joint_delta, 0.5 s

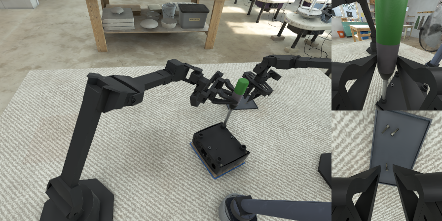R joints 27 27 88 4 64 -79, 466 -246 38, -2 6 -100, 97 24 0, 22. L joints 46 35 73 84 82 72, 284 -45 219, -64 -76 -14, -77 64 -1, 32. Camera -121 261 625, 67 -13 -73, -14 -99 5

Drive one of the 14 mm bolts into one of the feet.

L500506491500502509495
